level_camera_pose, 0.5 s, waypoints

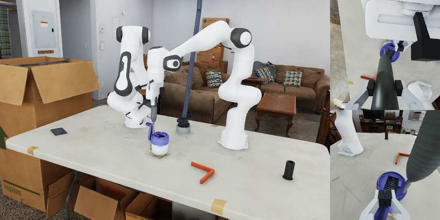R -58 473 1379, 89 34 -29, -31 0 -95, 2. L -43 350 1324, -1 100 0, 24 1 97, 33. Camera 662, 1 28 96, 100 -4 0
R485618595589534471469500405002 L489588581499600500524501597033

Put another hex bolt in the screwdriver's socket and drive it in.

R486618595589534471469500405006 L489589581499600500524501597020
